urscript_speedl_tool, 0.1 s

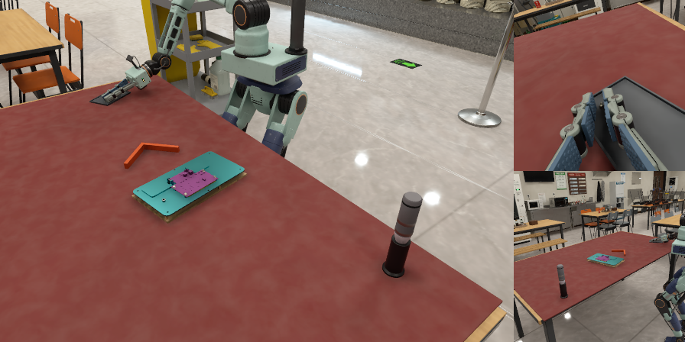R -623 650 1521, -72 34 -61, -65 0 76, 13. Base. Camera 671, 0 56 83, 100 1 0

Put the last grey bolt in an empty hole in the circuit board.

speedl(in_tool([0.000, 0.000, 0.000, 0.00, 0.00, 0.00]), a=5)
rq_move(255)
set_base([0.000, 0.000, 0.00])
